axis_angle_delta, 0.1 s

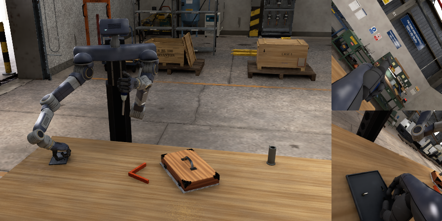R 463 -341 2, -6 11 -99, -51 85 12, 4, tips 17 33 106, 18 61 107, 6 44 74, -10 40 66, -21 39 60. L 563 -33 480, 17 -97 18, -97 -19 -12, 0, tips 64 -96 80, 22 -37 73, 5 -35 73, -11 -33 72, -29 -45 76. Base. Camera 2255 -41 946, -92 15 -35, 17 99 -1

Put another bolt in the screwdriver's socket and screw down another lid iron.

right position: -0.1 0.0 -0.3; rotation: -0.52 -0.35 -0.78 0.1; gripper: 0.4; thumb: 0.0 0.0 0.0; index: -0.1 -0.1 0.0; middle: 0.0 0.0 0.0; ring: 0.0 0.0 0.1; little: 0.0 0.0 0.0
left position: 0.0 0.0 0.1; rotation: 1.00 0.02 -0.04 0.3; thumb: 0.0 0.0 0.0; index: 0.0 -0.1 -0.6; middle: 0.0 -0.4 -0.6; ring: 0.0 -0.2 -0.7; little: 0.0 0.0 -0.2
base: 0.0 0.0 0.0
